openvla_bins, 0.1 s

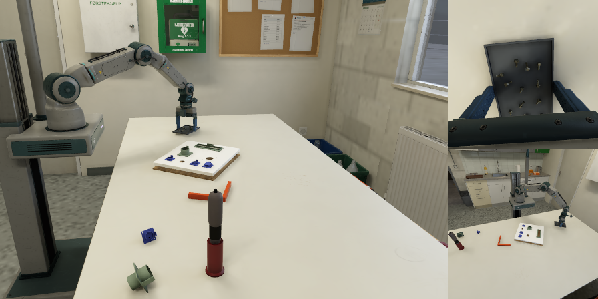R -215 -121 1906, -2 94 34, 91 16 -37, 96. Base. Camera 569, 2 -94 -34

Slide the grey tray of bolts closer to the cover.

128 128 128 128 128 128 198 128 128 128
